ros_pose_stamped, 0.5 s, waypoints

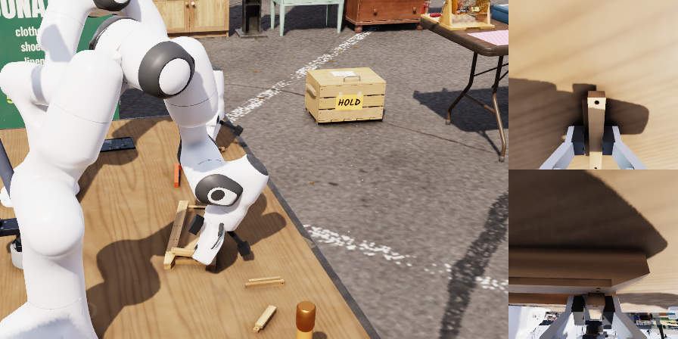R 394 -118 36, -47 18 -86, -31 -95 -3, 15. L 578 540 16, 0 0 -100, -39 -92 0, 15. Camera 111 -1511 940, 26 86 -43, 96 -28 2
right_pose: {position: {x: 0.3941, y: -0.1180, z: 0.0356}, orientation: {x: -0.954, y: 0.148, z: 0.255, w: 0.054}}
right_gripper: {position: 0.0154}
left_pose: {position: {x: 0.5779, y: 0.5403, z: 0.0156}, orientation: {x: -0.980, y: 0.197, z: -0.002, w: 0.001}}
left_gripper: {position: 0.0153}

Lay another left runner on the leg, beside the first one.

right_pose: {position: {x: 0.3930, y: -0.1180, z: 0.0331}, orientation: {x: -0.954, y: 0.148, z: 0.255, w: 0.053}}
right_gripper: {position: 0.0002}
left_pose: {position: {x: 0.5779, y: 0.5403, z: 0.0362}, orientation: {x: -0.980, y: 0.197, z: -0.002, w: 0.002}}
left_gripper: {position: 0.0001}
